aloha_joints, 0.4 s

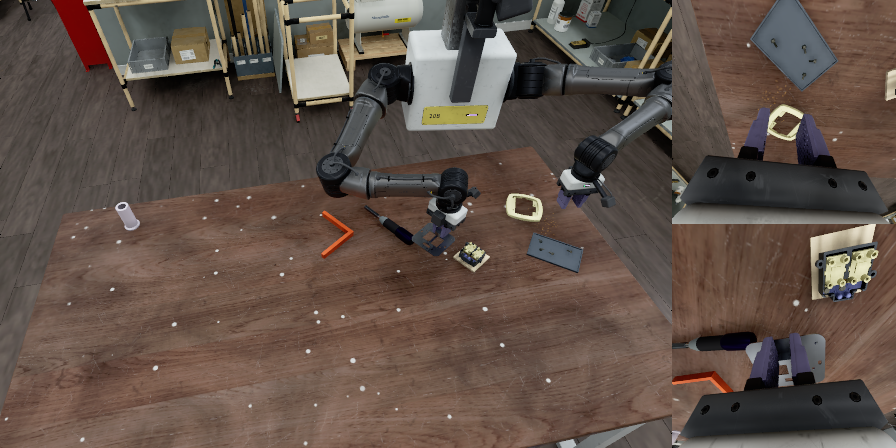R joints 74 29 -75 108 79 -101 123, 477 -89 868, -1 -1 -100, 74 68 -1, 17. L joints 121 57 -124 123 -80 75 65, 431 276 923, 0 0 -100, 9 -100 0, 35. Torso joints 218. Base. Camera 1288 -386 1824, -66 -1 -75, 1 100 -2
[2.105, 0.988, -2.168, 2.141, -1.401, 1.309, 1.136, 0.37, 1.288, 0.512, -1.314, 1.882, 1.378, -1.763, 2.150, 0.18, 0.218, 0.000, 0.000, 0.000]

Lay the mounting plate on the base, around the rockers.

[2.108, 0.989, -2.166, 2.141, -1.398, 1.310, 1.134, 0.37, 1.321, 0.290, -1.342, 1.750, 1.365, -1.764, 2.248, 0.00, 0.217, 0.000, 0.000, 0.000]
